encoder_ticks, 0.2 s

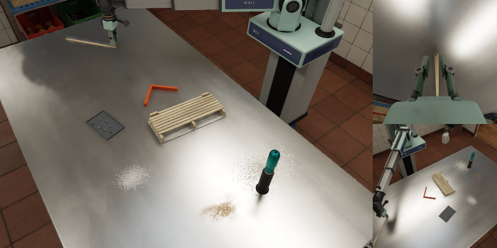R joints 42 86 201 203 0 -86 9, 690 -577 45, 0 -1 -100, 78 63 -1, 26. Torso joints 605. Base. Camera 1202 821 987, -38 -54 -75, -82 58 0
2525,3025,201,203,2047,1072,2152,26,605,0,0,2048

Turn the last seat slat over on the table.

2524,3022,201,202,2047,1074,2153,29,605,0,0,2048
